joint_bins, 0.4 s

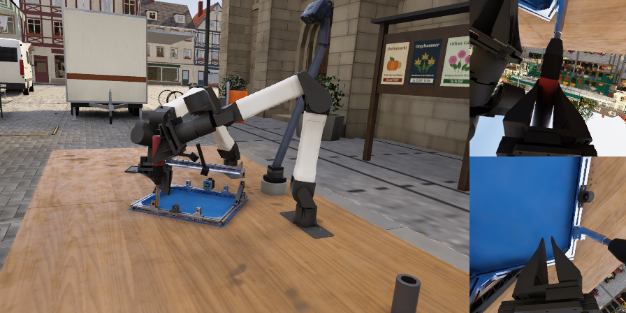R joints 35 41 70 53 79 65, 422 40 46, 12 31 -94, 45 83 33, 13. L joints 25 -5 121 -2 89 0, 464 106 171, 82 -40 -42, 44 90 0, 31. Camera 655 1112 408, -39 -90 -21, -92 39 5

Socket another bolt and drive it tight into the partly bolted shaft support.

128 128 128 128 128 128 46 128 129 129 126 128 128 71
